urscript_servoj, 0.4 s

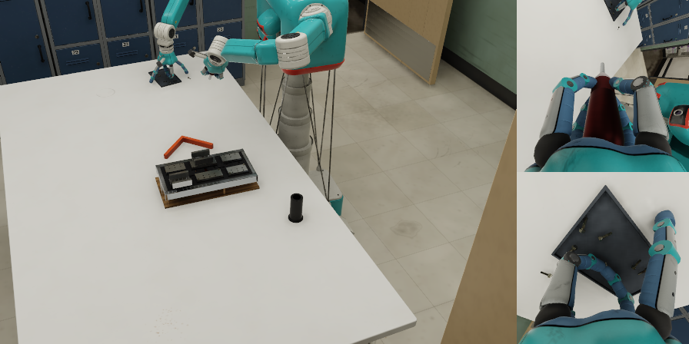R joints 75 48 -103 80 -88 54 -57, 494 -281 5, 0 0 -100, 25 -97 0, 0, tips 0 -5 112, 84 0 118, 0 5 112, -83 0 117. L joints 80 79 -84 121 -50 40 -33, 384 161 251, -3 -72 -70, 36 -66 66, 26, tips 0 21 122, 20 0 122, 0 -19 122, -19 0 122. Torso joints 458. Base. Camera 754 2011 1233, -22 -76 -61, -96 28 1
servoj([1.3068, 0.8449, -1.7927, 1.4032, -1.5422, 0.9395, -1.0008]) # right
rq_move(255) # right
set_thumb([0.000, -0.005, 0.112]) # right
set_index([0.084, 0.000, 0.118]) # right
set_middle([0.000, 0.005, 0.112]) # right
set_ring([-0.083, 0.000, 0.117]) # right
servoj([1.3906, 1.3719, -1.4703, 2.1122, -0.8710, 0.7044, -0.5781]) # left
rq_move(202) # left
set_thumb([0.000, 0.021, 0.122]) # left
set_index([0.020, 0.000, 0.122]) # left
set_middle([0.000, -0.019, 0.122]) # left
set_ring([-0.019, 0.000, 0.122]) # left
set_torso([0.458])
set_base([0.000, 0.000, 0.0000])

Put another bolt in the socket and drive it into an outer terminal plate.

servoj([1.3063, 0.8451, -1.7930, 1.4038, -1.5434, 0.9382, -0.9999]) # right
rq_move(228) # right
set_thumb([0.000, -0.014, 0.112]) # right
set_index([0.093, 0.000, 0.112]) # right
set_middle([0.000, 0.014, 0.112]) # right
set_ring([-0.090, 0.000, 0.114]) # right
servoj([1.3914, 1.3734, -1.4695, 2.1131, -0.8701, 0.7052, -0.5779]) # left
rq_move(232) # left
set_thumb([0.002, -0.008, 0.103]) # left
set_index([-0.020, 0.007, 0.089]) # left
set_middle([0.010, 0.013, 0.100]) # left
set_ring([0.011, 0.008, 0.102]) # left
